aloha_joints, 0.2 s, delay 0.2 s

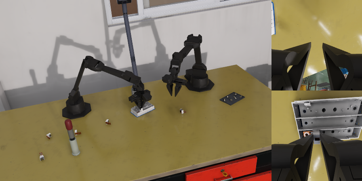R joints 64 29 83 0 69 42, 269 -43 50, 0 0 -100, -36 93 0, 11. L joints 42 17 74 1 75 -6, 423 138 190, 15 -17 -97, 74 67 0, 23. Camera 1875 -343 1095, -86 15 -49, 23 97 -10
[0.733, 0.302, 1.295, 0.022, 1.318, -0.101, 0.35, 1.113, 0.500, 1.444, 0.005, 1.198, 0.741, 0.17]

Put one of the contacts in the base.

[0.733, 0.302, 1.295, 0.022, 1.318, -0.101, 0.36, 1.116, 0.502, 1.448, 0.004, 1.193, 0.741, 0.02]
